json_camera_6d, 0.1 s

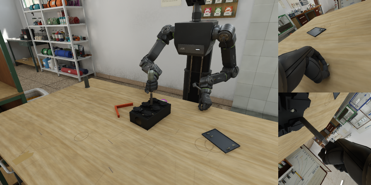R 28 -15 888, -77 38 -52, 64 44 -63, 0, tips 30 53 86, 17 30 59, 4 26 63, -7 22 60, -18 23 58. L 401 116 1083, -30 88 37, -9 -41 91, 0, tips 15 -33 90, 16 -45 92, 6 -37 57, -9 -35 50, -18 -34 45. Base. Camera 577, -5 -91 -42
{"right": {"position": [0.028, -0.015, 0.888], "rotation": [0.018, 0.814, 0.580, 0.642, 0.435, -0.631], "gripper": 0.000, "thumb": [0.030, 0.053, 0.086], "index": [0.017, 0.030, 0.059], "middle": [0.004, 0.026, 0.063], "ring": [-0.007, 0.022, 0.060], "little": [-0.018, 0.023, 0.058]}, "left": {"position": [0.401, 0.116, 1.083], "rotation": [-0.949, -0.241, -0.204, -0.090, -0.412, 0.907], "gripper": 0.000, "thumb": [0.015, -0.033, 0.090], "index": [0.016, -0.045, 0.092], "middle": [0.006, -0.037, 0.057], "ring": [-0.009, -0.035, 0.050], "little": [-0.018, -0.034, 0.045]}, "base": [0.000, 0.000, 0.000]}

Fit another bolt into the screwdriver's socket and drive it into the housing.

{"right": {"position": [0.028, -0.016, 0.888], "rotation": [0.021, 0.812, 0.583, 0.643, 0.435, -0.630], "gripper": 0.000, "thumb": [0.029, 0.055, 0.085], "index": [0.016, 0.038, 0.047], "middle": [0.005, 0.038, 0.046], "ring": [-0.009, 0.037, 0.044], "little": [-0.020, 0.034, 0.036]}, "left": {"position": [0.401, 0.116, 1.083], "rotation": [-0.949, -0.242, -0.203, -0.089, -0.412, 0.907], "gripper": 0.000, "thumb": [0.015, -0.035, 0.089], "index": [0.017, -0.042, 0.090], "middle": [0.006, -0.037, 0.056], "ring": [-0.009, -0.035, 0.049], "little": [-0.018, -0.034, 0.045]}, "base": [0.000, 0.000, 0.000]}
